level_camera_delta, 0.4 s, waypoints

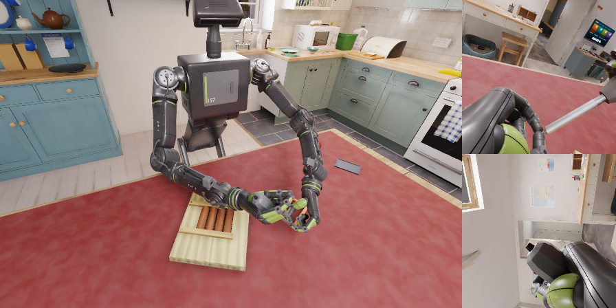R 145 374 363, 78 -62 2, 14 14 -98, 0, tips 15 51 122, 16 60 124, 6 43 78, -10 38 74, -22 35 71. L 193 560 406, -79 48 -38, -43 1 90, 0, tips 18 -41 106, 19 -53 108, 6 -45 63, -10 -43 56, -22 -41 51. Base. Camera 681, 2 58 81, 100 -3 0

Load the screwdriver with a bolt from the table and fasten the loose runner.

R500500500500500500501t502513494i502489496m500499495r500502492l501504489 L492494497500500500500t503485490i503514490m500500500r500500500l500500500 B500500500
